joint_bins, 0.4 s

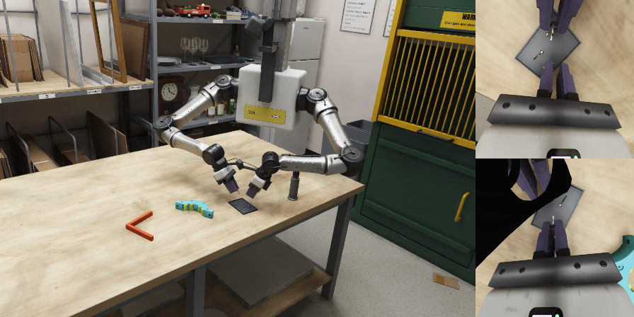R joints 58 33 -82 108 -106 54 -21, 445 -9 76, 0 59 -81, 100 0 0, 6. L joints 59 38 -83 112 70 -66 -19, 433 68 68, -1 -40 -92, -100 0 1, 11. Torso joints 311. Base. Camera 1819 459 834, -87 -29 -39, -34 94 7

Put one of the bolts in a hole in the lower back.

164 119 115 95 138 190 119 0 128 128 128 129 128 128 128 29 128 128 128 128
